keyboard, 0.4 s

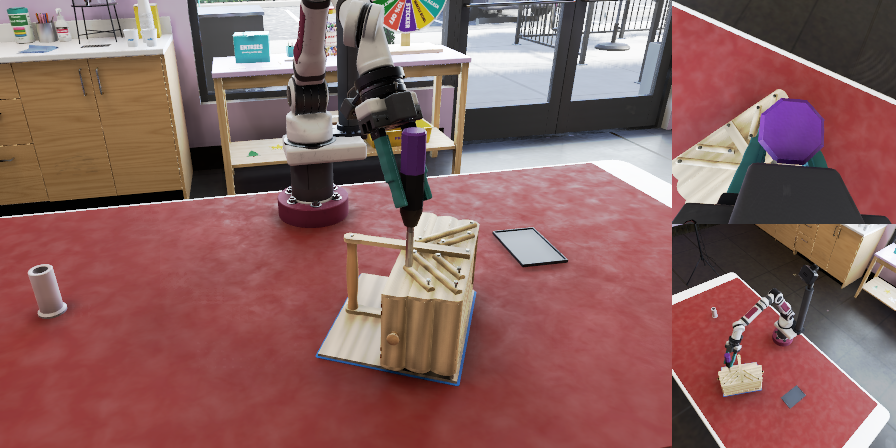R 97 304 694, 25 87 -43, -86 0 -51, 31. Camera 570, -1 45 90, 100 2 0

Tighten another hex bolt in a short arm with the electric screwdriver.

> r11 w1 x31
